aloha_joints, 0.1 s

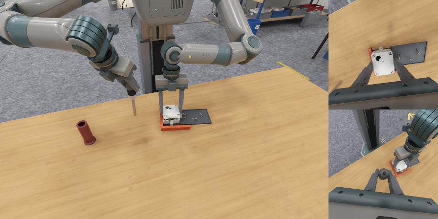R joints 68 58 -70 110 -71 92 96, 464 -263 215, -35 35 -87, 71 71 0, 32. L joints 58 5 -85 103 51 -97 80, 471 -105 54, 13 -3 -99, 25 97 1, 74. Torso joints 753. Base. Camera 994 -313 589, -69 23 -69, 32 95 0
[1.005, 0.080, -1.490, 1.802, 0.883, -1.701, 1.390, 0.57, 1.181, 1.013, -1.225, 1.921, -1.241, 1.600, 1.676, 0.25, 0.753, 0.000, 0.000, 0.000]

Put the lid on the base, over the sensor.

[1.003, 0.081, -1.492, 1.800, 0.879, -1.697, 1.389, 0.50, 1.182, 1.013, -1.224, 1.920, -1.239, 1.601, 1.676, 0.18, 0.753, 0.000, 0.000, 0.000]
